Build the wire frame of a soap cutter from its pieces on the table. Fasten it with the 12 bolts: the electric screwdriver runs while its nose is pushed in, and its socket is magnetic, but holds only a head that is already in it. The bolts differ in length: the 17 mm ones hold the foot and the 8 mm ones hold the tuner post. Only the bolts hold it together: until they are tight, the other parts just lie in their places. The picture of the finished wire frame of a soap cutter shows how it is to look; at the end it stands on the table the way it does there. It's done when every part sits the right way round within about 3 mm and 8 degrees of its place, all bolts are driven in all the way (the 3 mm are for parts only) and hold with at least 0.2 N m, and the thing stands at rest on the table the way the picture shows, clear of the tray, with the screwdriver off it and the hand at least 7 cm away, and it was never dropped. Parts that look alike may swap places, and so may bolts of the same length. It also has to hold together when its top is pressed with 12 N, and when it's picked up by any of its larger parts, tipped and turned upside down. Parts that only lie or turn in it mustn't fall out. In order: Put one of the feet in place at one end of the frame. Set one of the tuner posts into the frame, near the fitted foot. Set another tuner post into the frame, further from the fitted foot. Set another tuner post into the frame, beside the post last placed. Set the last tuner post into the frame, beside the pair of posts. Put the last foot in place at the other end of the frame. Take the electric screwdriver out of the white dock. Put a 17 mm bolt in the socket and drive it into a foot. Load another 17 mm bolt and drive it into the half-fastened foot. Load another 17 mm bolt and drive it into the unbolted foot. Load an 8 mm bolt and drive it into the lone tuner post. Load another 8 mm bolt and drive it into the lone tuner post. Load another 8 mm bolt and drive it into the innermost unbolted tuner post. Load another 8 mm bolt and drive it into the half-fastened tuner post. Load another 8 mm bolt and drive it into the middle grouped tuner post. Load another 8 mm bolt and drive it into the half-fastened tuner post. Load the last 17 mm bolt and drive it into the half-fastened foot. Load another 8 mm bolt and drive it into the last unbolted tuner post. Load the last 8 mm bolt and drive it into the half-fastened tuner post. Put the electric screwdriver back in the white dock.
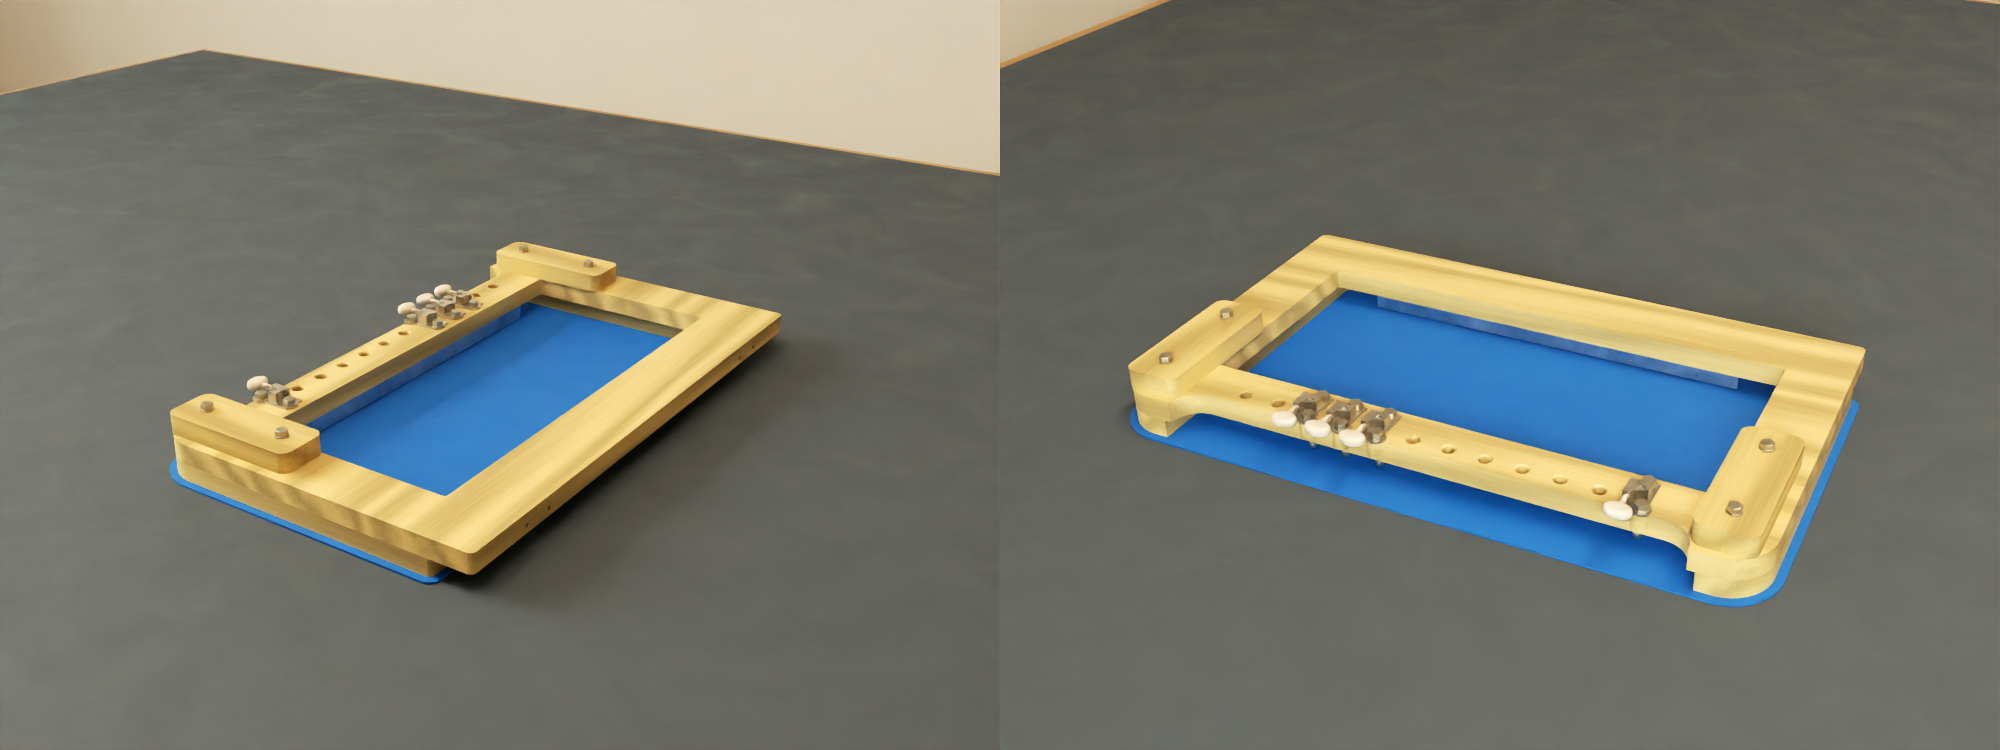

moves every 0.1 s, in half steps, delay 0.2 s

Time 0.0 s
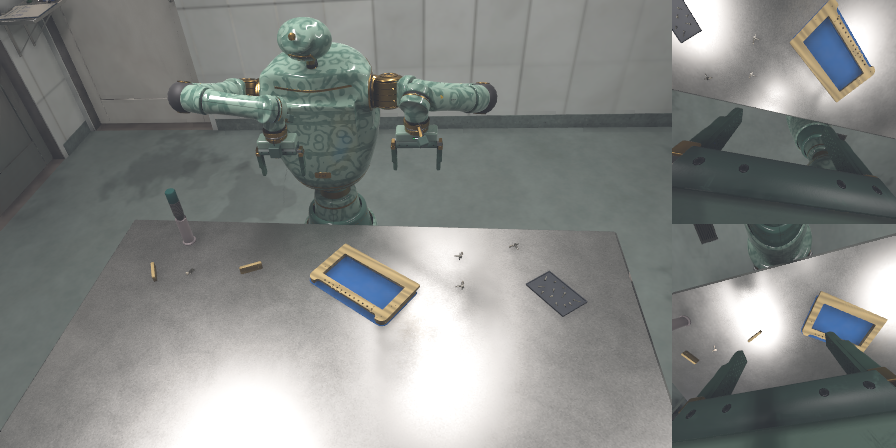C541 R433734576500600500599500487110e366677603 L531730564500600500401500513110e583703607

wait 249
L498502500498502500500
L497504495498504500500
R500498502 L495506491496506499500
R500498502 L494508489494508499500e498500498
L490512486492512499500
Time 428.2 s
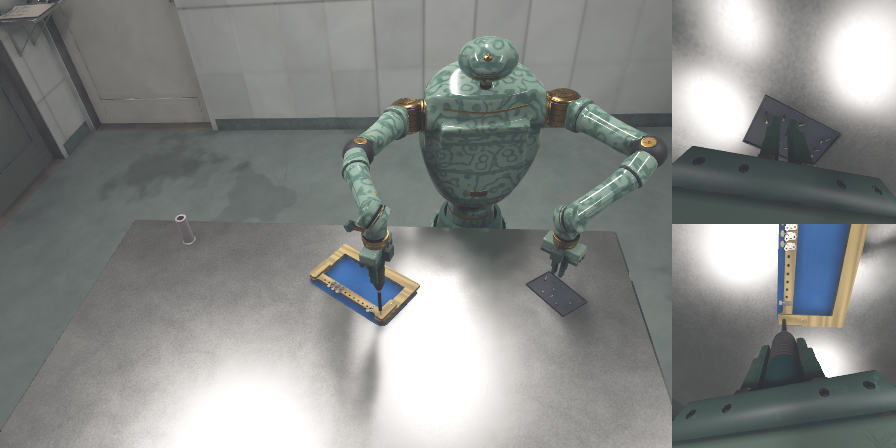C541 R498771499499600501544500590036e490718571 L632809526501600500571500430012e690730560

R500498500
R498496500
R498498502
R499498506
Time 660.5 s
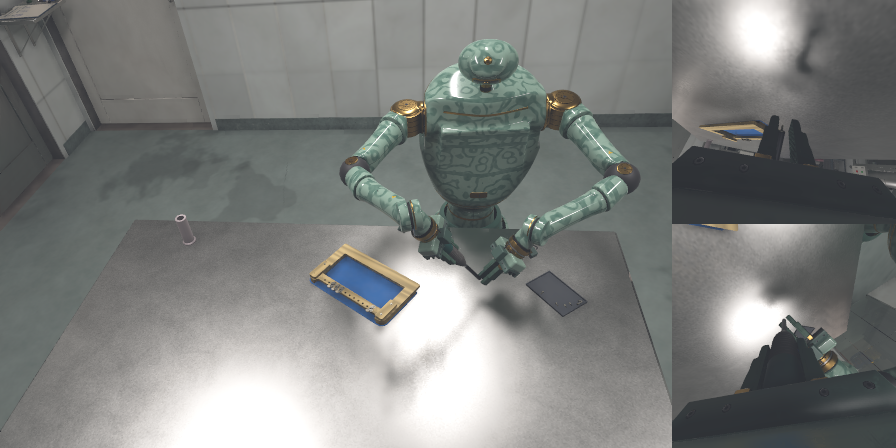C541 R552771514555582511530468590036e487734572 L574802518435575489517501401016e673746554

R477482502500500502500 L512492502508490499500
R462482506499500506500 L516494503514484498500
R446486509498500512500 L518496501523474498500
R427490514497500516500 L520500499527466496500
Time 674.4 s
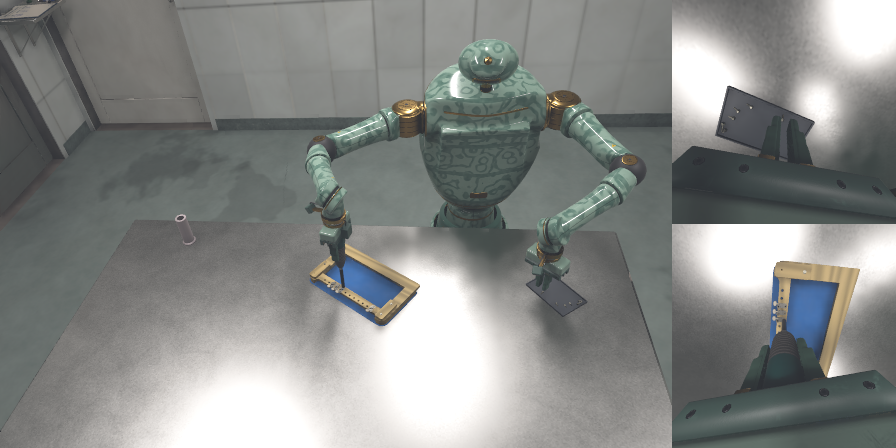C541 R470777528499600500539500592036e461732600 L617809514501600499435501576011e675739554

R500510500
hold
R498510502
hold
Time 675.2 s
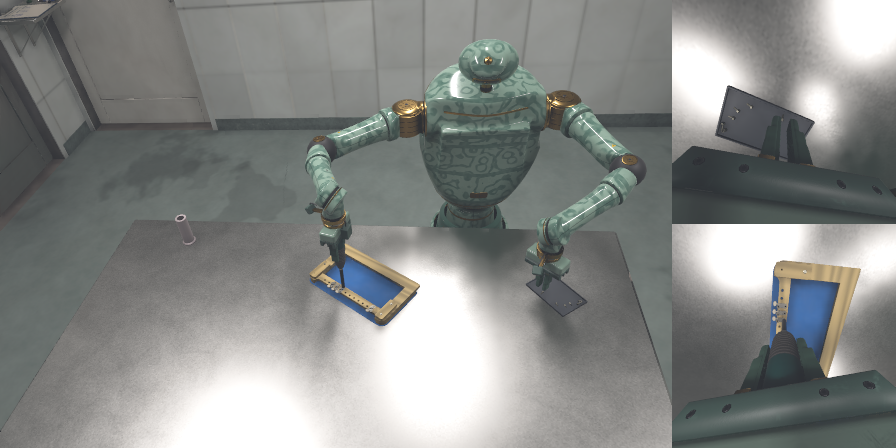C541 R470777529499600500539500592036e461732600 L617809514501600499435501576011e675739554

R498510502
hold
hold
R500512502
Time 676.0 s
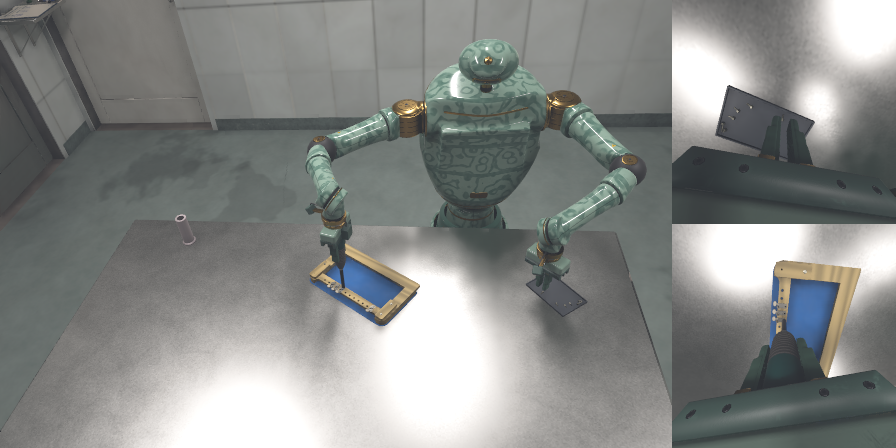C541 R470778529499600500539501592036e461733600 L617809514501600499435501576011e675739554

hold
R498512500
hold
hold
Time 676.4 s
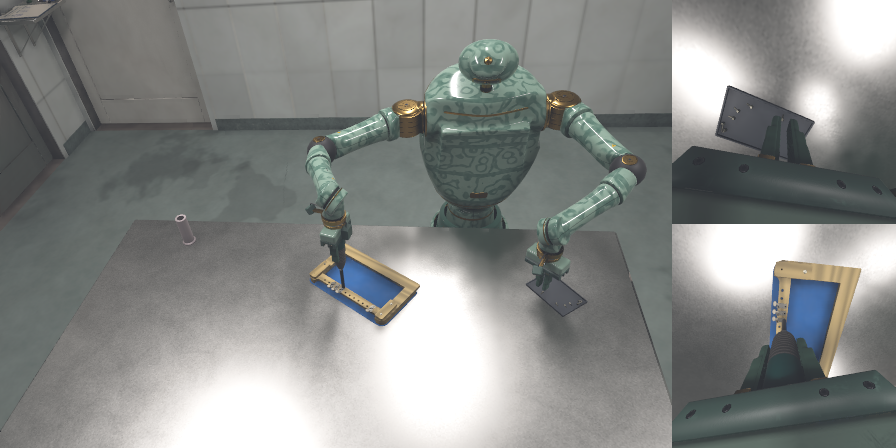C541 R470778528499600500539501592036e461733600 L617809514501600499435501576011e675739554

hold
hold
hold
R500512502
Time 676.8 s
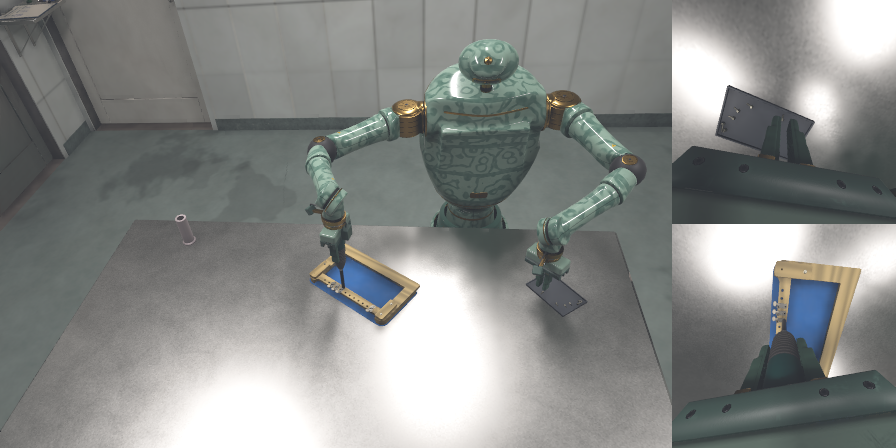C541 R470778528499600500538500592036e461733600 L617809514501600499435501576011e675739554

hold
hold
hold
hold
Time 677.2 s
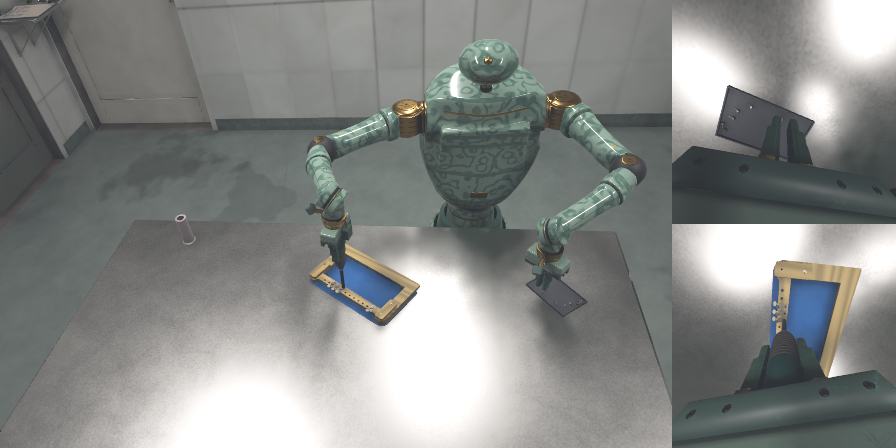C541 R470778529499600500539501592036e461733600 L617809514501600499435501576011e675739554

hold
Re502518498
hold
R498500502
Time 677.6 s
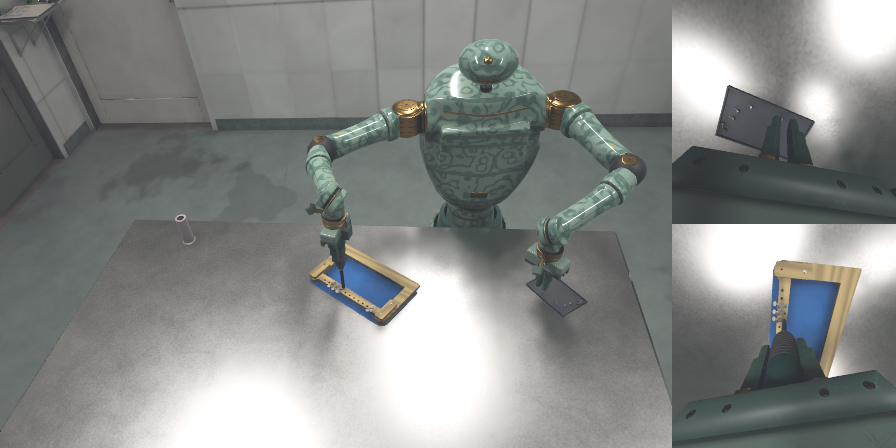C541 R470778528499600500539501592036e462734600 L617809514501600499435501576011e675739554

R500476502
R500462502
R502466502
hold
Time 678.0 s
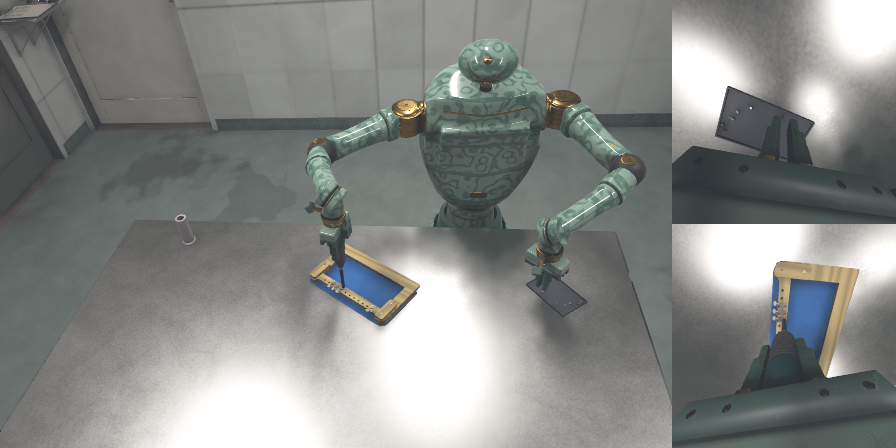C541 R470775528499600500539500592036e462734600 L617809514501600499435501576011e675739554

R502494500
hold
hold
hold
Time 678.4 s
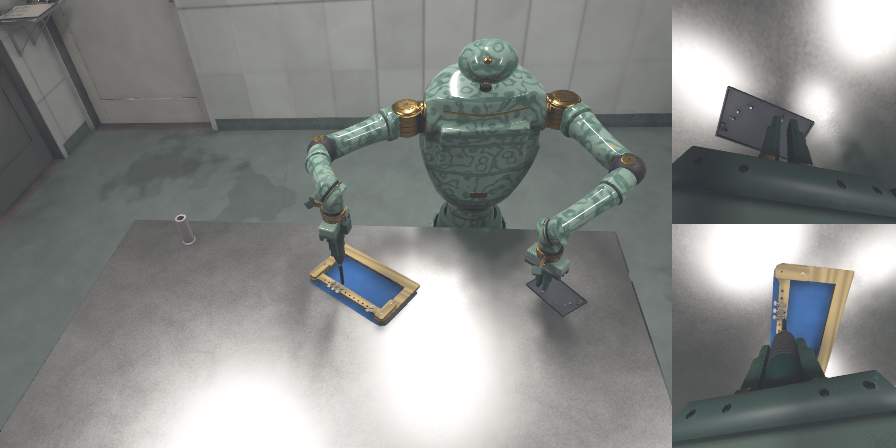C541 R470772529499600501539500592036e462732599 L617809514501600499435501576011e675739554

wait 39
L502500502
L503506505
L507512507
L509518508500502500500
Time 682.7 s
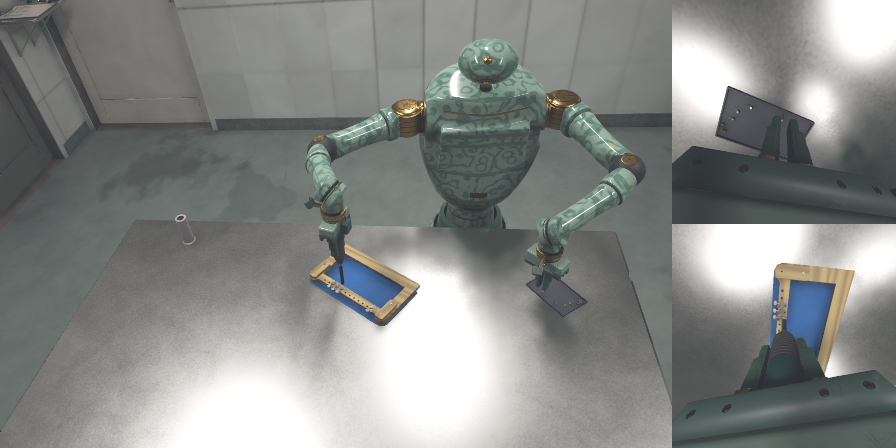C541 R470772528499600500539500592036e462732599 L617809514501600499435501576011e675739554

L509522508
L509524508
L507524507
L505518505
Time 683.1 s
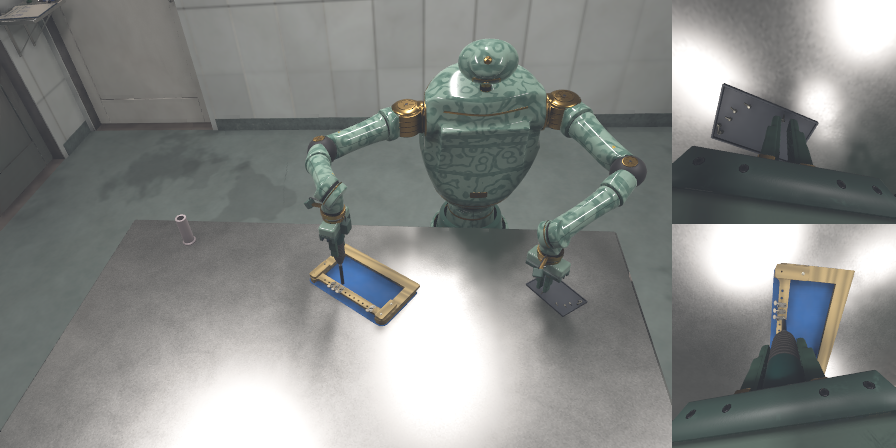C541 R470772528499600500539500592036e462732599 L619813515501600499436501577011e677741554

L502510502
L500506502
L500504502
hold
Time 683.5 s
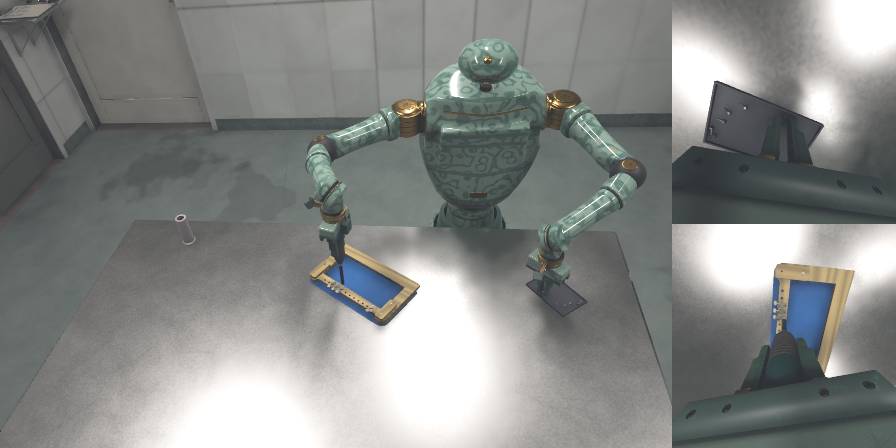C541 R470772528499600500539500592036e462732599 L620817516501600499436501577011e677743555

L502502502
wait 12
L502502502500502500497
hold
L502502500500500498497
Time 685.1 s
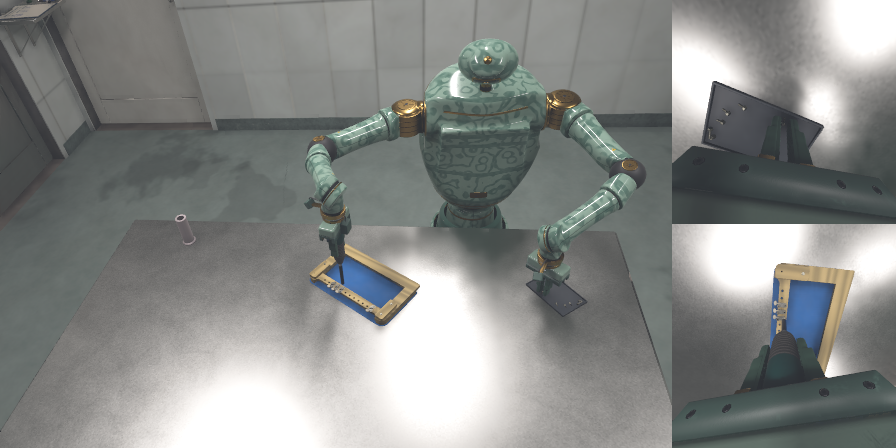C541 R470772529499600500539500592036e462732599 L620817516501600499436501576011e677744555

hold
hold
hold
hold
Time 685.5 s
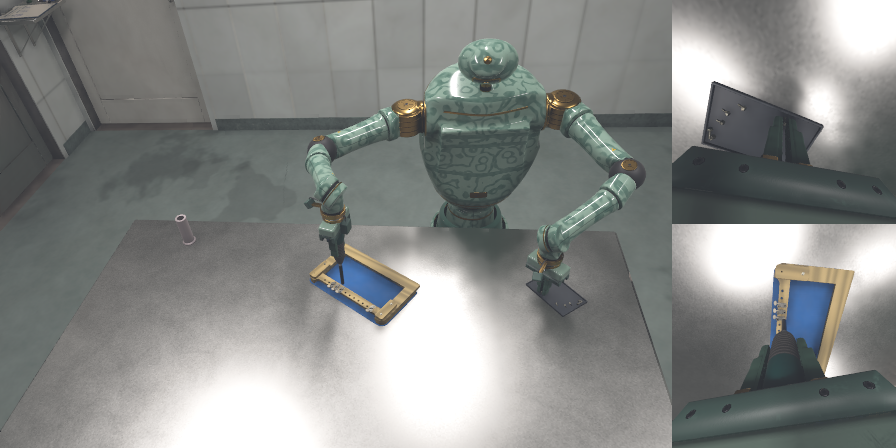C541 R470772529499600500539500592036e462732599 L619817516501600500436501577006e677743555

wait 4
L504502503
L507502505
L511500508
L514500511
L514500511
L514500513
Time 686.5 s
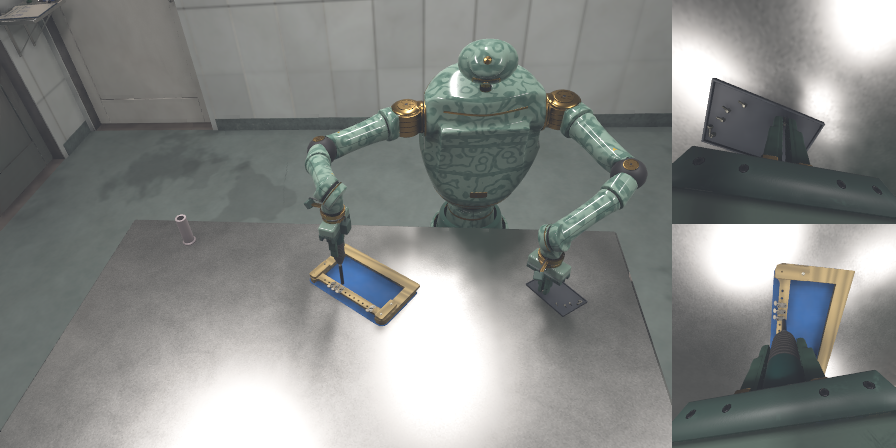C541 R470772529499600500539500592036e462732599 L621817517501600499436501577006e678743555

L510498510
hold
L504498503
L502498500500500500505
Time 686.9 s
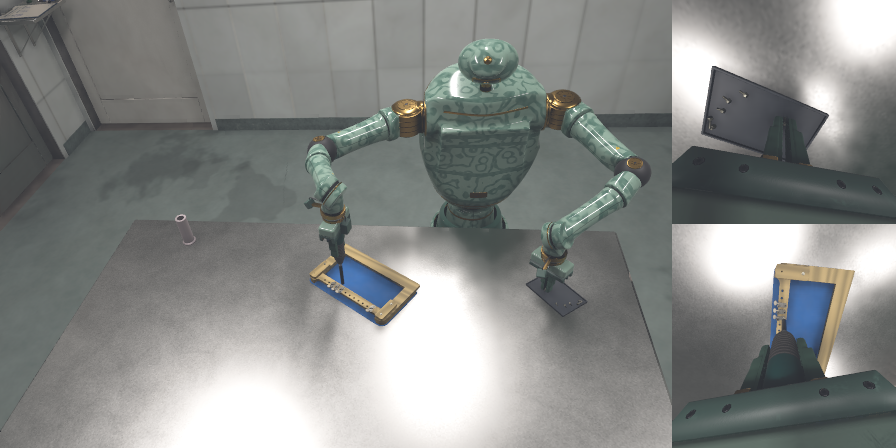C541 R470772528499600500539500592036e462732599 L623817519502600499436501577006e681743556

hold
hold
hold
hold
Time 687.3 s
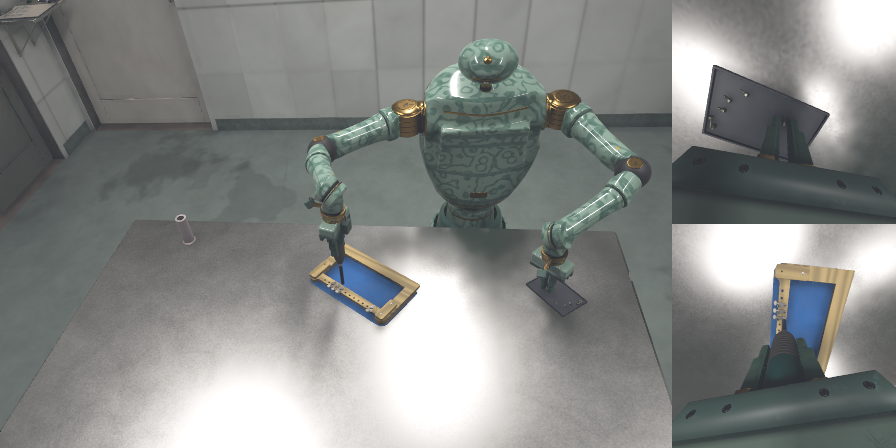C541 R470772528499600500539500592036e462732599 L623817519502600499436501577011e681743557

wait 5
L500500500
L496500499
L492498497
L489500492
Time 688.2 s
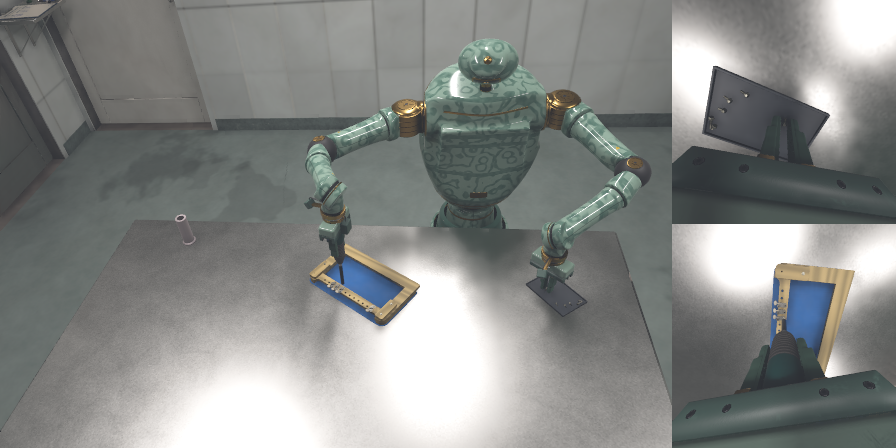C541 R470772529499600500539500592036e462732599 L623817519502600500436501577011e681743556

L490500490
L490500490
L491500492
hold
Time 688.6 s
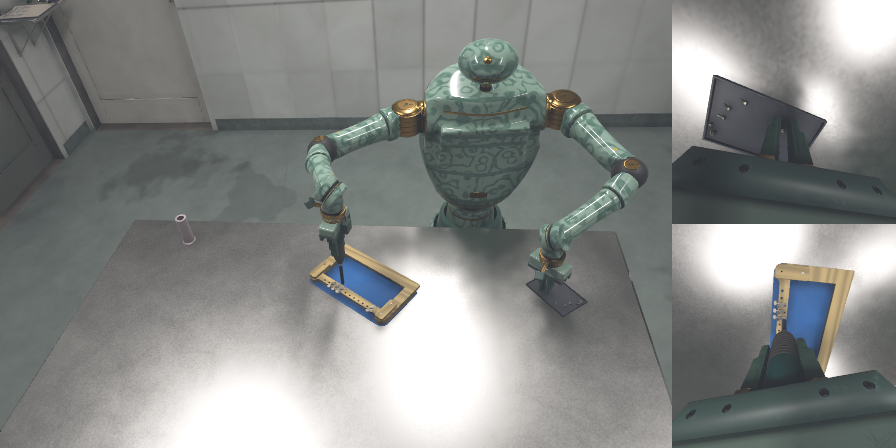C541 R470772529499600500539500592036e462732599 L621817517502600500436501577011e679743556

L496500499
L498500500
hold
L500500500500500502496
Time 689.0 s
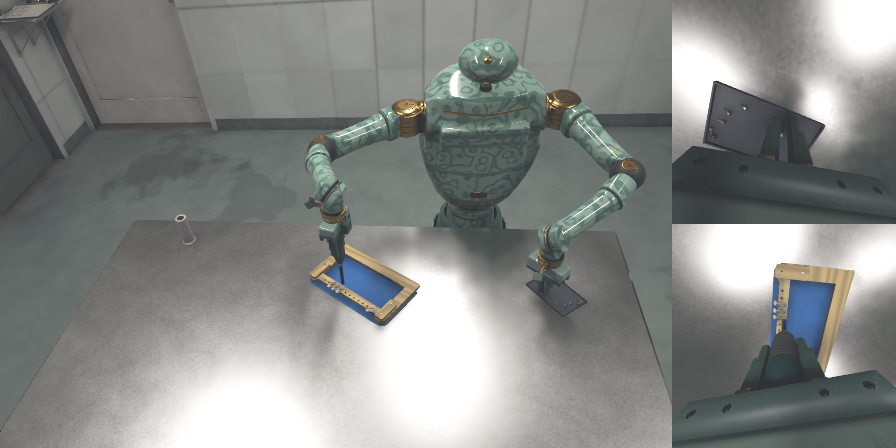C541 R470772529499600500539500592036e462732599 L620817516502600500436501577011e677743555

hold
hold
hold
hold
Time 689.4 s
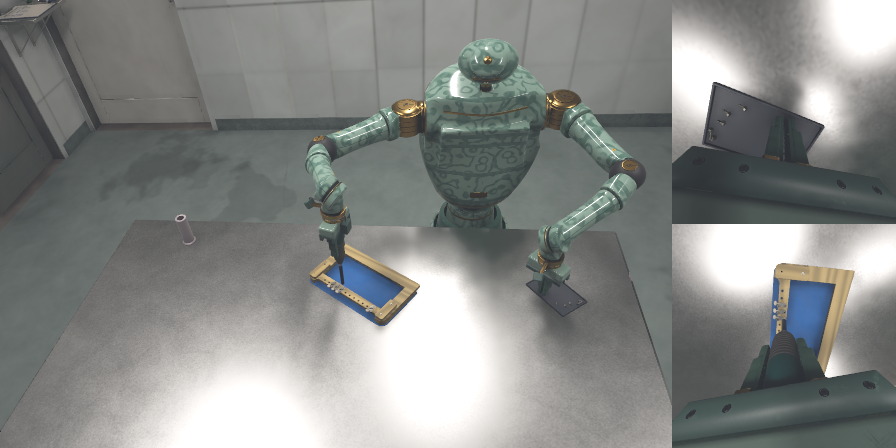C541 R470772529499600500539500592036e462732599 L620817516501600500436501577005e677744555

hold
hold
hold
hold
L502500500500500500497
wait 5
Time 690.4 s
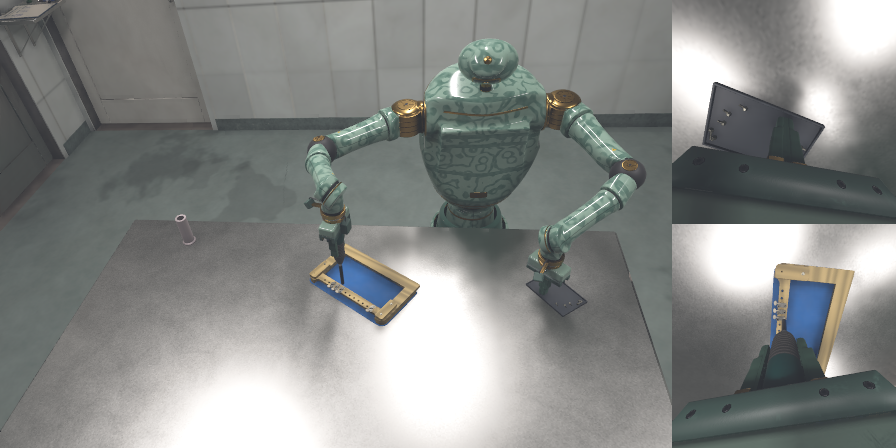C541 R470772529499600500539500592036e462732599 L620817516501600500436501577000e677744555

hold
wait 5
L500498502500500500511
hold
hold
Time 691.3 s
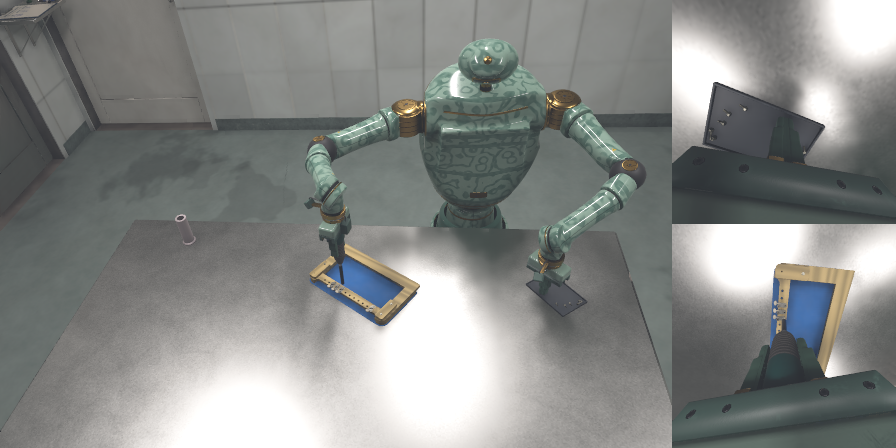C541 R470772529499600500539500592036e462732599 L620817516501600500436501577000e677744555

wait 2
L502496500
L502492500
L500486500
L500480502
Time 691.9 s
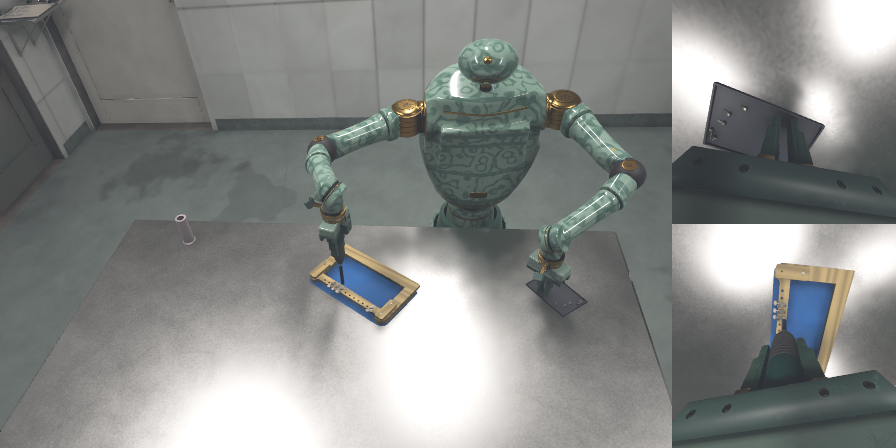C541 R470772528499600500539500592036e462732599 L620817516501600500436501577011e677744555

L500474500
L498472500
L498474500
L498480502
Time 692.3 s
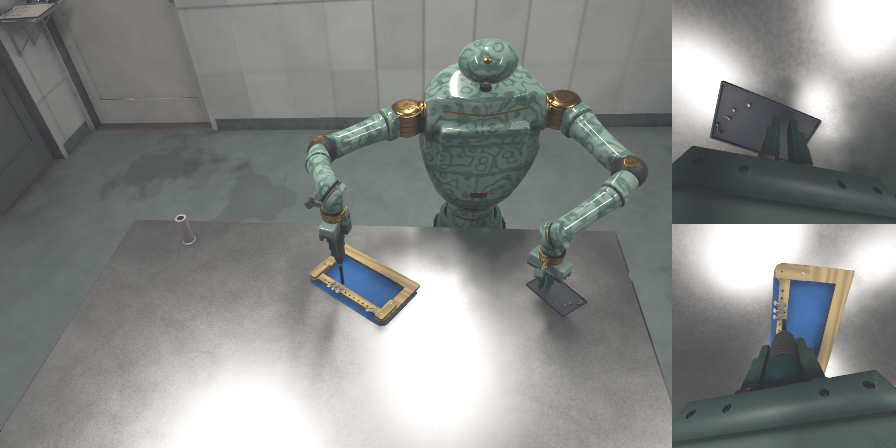C541 R470772529499600500539500592036e462732599 L620813516501600500436501577011e678741555

L500488502
L500494502
hold
hold
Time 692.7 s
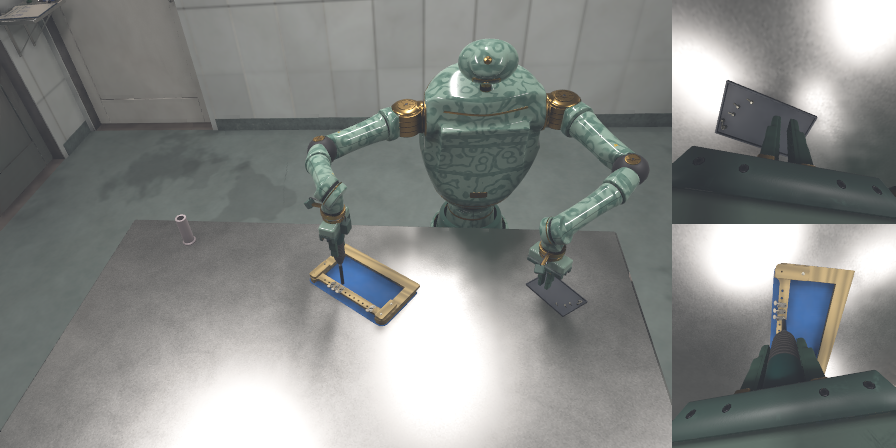C541 R470772529499600500539500592036e462732599 L619809516501600500436501577011e678739555

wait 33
L502498500500504500500
L502498500500510498500
L504498499498520498500
L504498499498530498500
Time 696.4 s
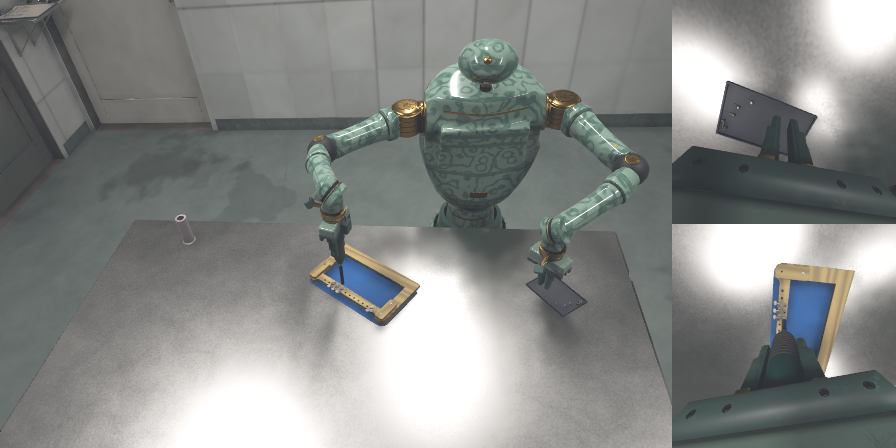C541 R470772528499600500539500592036e462732599 L619809516501600500438501578011e678739555

L507496497498540498500
L507496495500550498500
L509498493500556498500
L509498495500558498500
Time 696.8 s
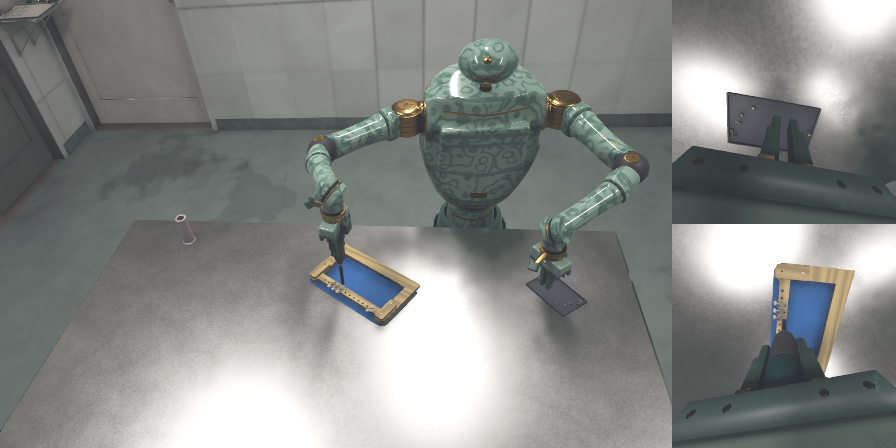C541 R470772528499600500539500592036e462732599 L620809515503600499460502591011e678738554

L511498496499556496500
L509498495499558496500
L509498495501558496500
L509498493503558496500
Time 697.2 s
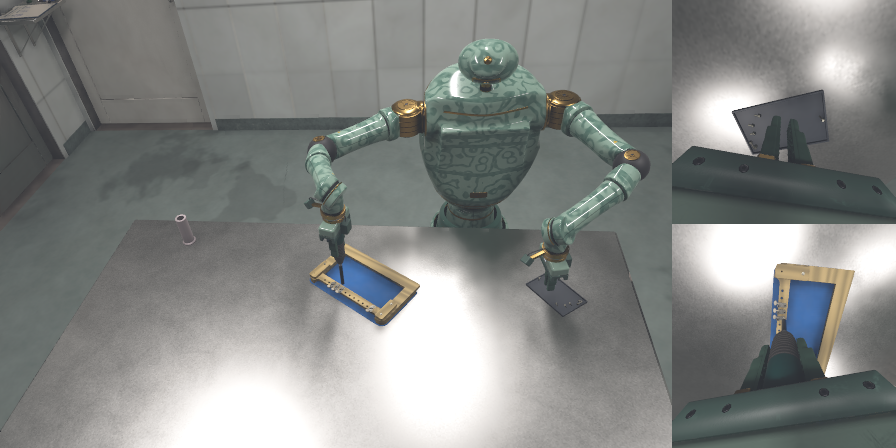C541 R470772529499600500539500592036e462732599 L622809513504600498502502600011e677735554

L509498493501558496500
L509500495501558496500
L509500495503556496500
L511498496503558496500
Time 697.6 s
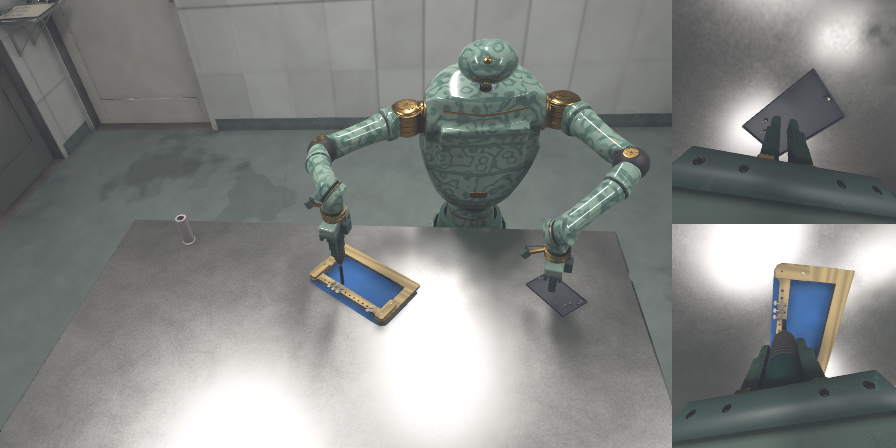C541 R470772528499600500539500592036e462732599 L624809512506600497544500590011e677733554

L511496496503558496500
L509498495503558496500
L509498495503558496500
L509498493503558496500
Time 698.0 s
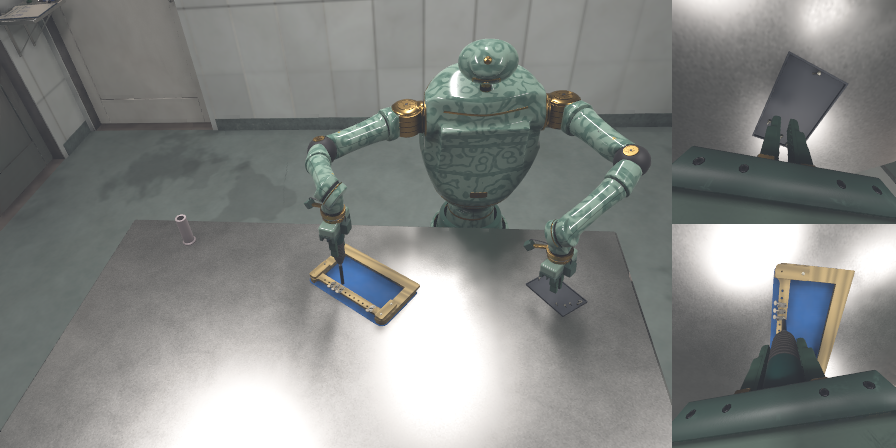C541 R470772529499600500539500592036e462732599 L626809510508600497578496563011e677731554

L509498493503558494500
L507498495503558494500
L507496495503556494500
L509498495505556495500
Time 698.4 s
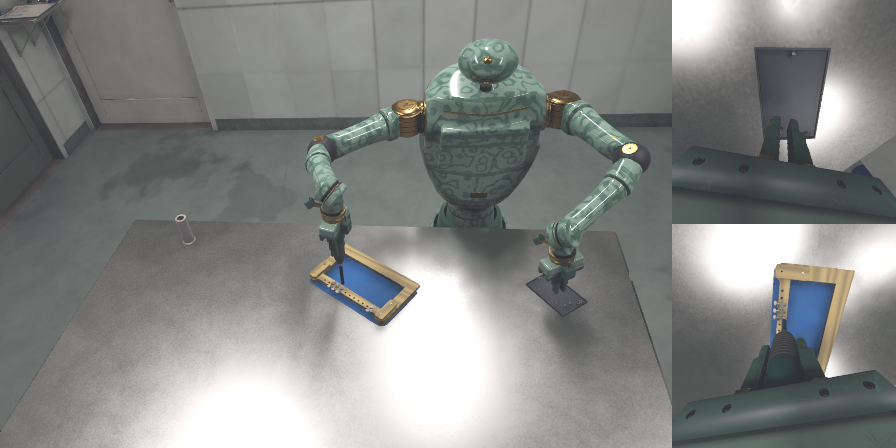C541 R470772528499600500539500592036e462732599 L628809509510599496597492523011e676729554

L509498493505558495500
L511498494505558495500
L509498495505558495500
L509498497505558495500
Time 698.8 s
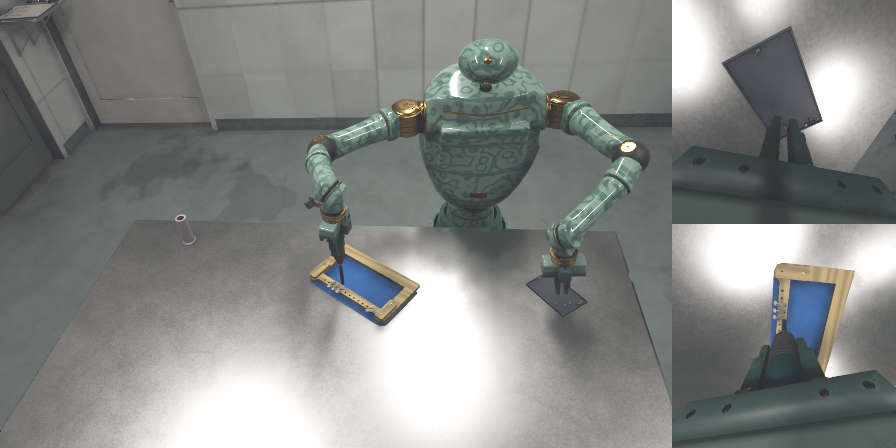C541 R470772528499600500539500592036e462732599 L630808507512599495597487480011e675728553

L509498495505558495500
L509496495507556495500
L509498495507556493500
L511498496507558493500
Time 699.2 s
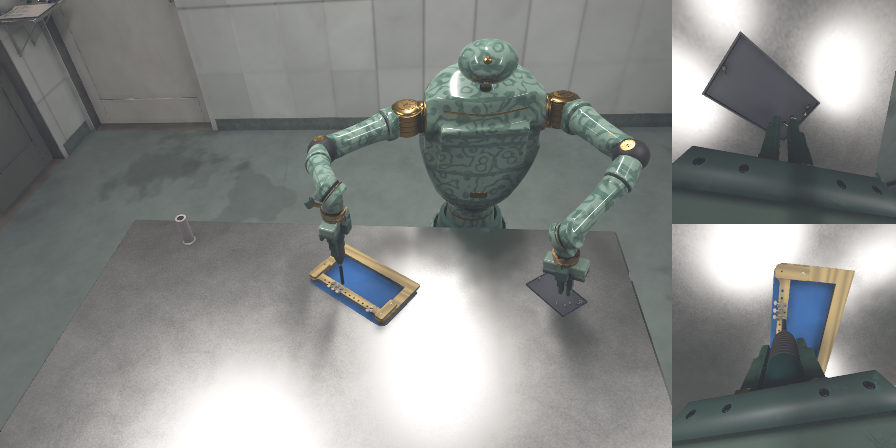C541 R470772529499600500539500592036e462732599 L631808506513599494579486441011e674726553

L509498495507558495500
L511498496507556495500
L509500493507556493500
L509498493507558493500
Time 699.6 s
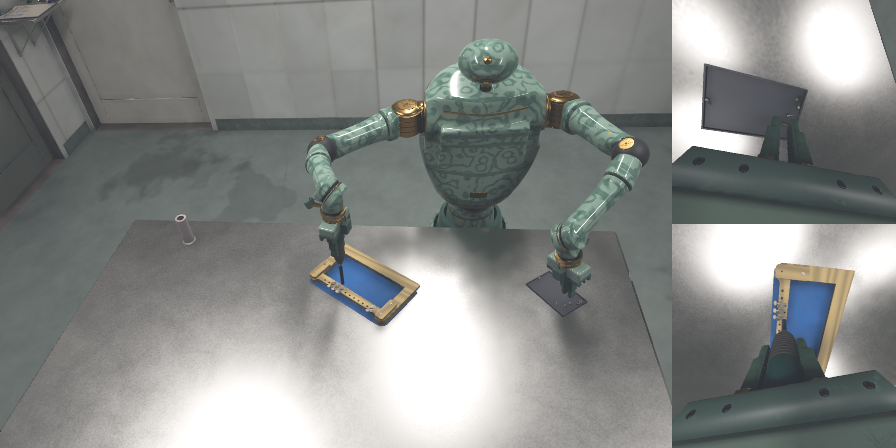C541 R470772528499600500539500592036e462732599 L633808505515599494546487412011e674725553

L509498495507558493500
L509498495509556493500
L509500495509554493500
L511498496507552493500
